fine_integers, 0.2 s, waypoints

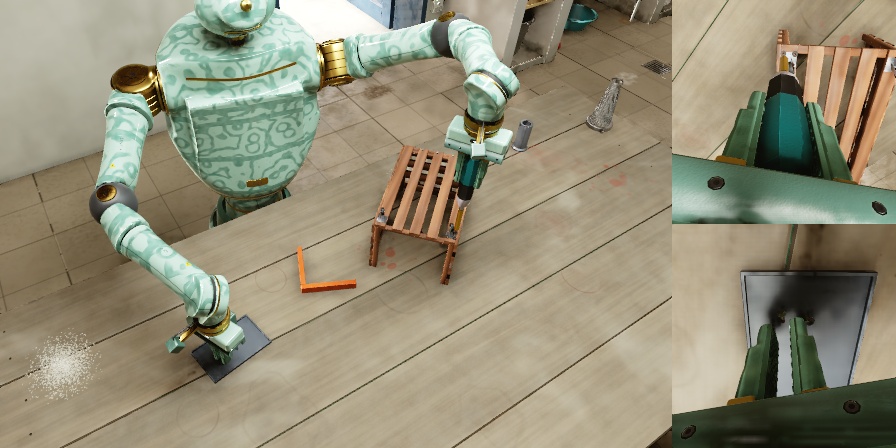R 642 -171 26, 0 0 -100, -78 -63 0, 11. L 576 372 331, -1 0 -100, -71 -71 0, 29. Base. Camera 1276 -119 1038, -66 21 -72, 29 96 1
64179,-17140,2649,28330,-13509,56,1135,57554,37233,33108,-29004,12054,93,2919,0,0,0

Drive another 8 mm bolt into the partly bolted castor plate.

64159,-17205,2658,28337,-13518,67,1135,57493,37244,32936,-28997,12061,93,6,-2,-2,-2
